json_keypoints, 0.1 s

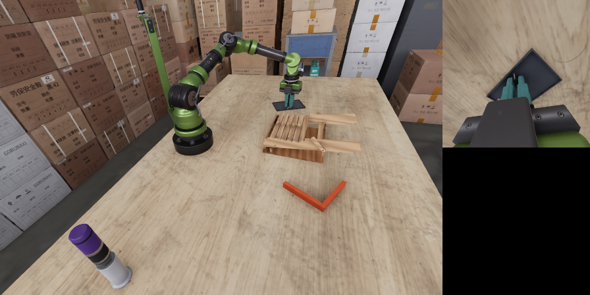R 536 46 18, 3 2 -100, -53 85 0, 11. Camera -134 -724 504, 27 76 -60, 91 -40 -10
{"arm": {"points": [531.8, 43.5, 138.1, 543.9, 32.6, 18.2, 527.5, 58.9, 18.2]}}

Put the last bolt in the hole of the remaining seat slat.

{"arm": {"points": [531.8, 44.4, 139.1, 544.9, 32.6, 19.2, 526.0, 60.9, 19.2]}}
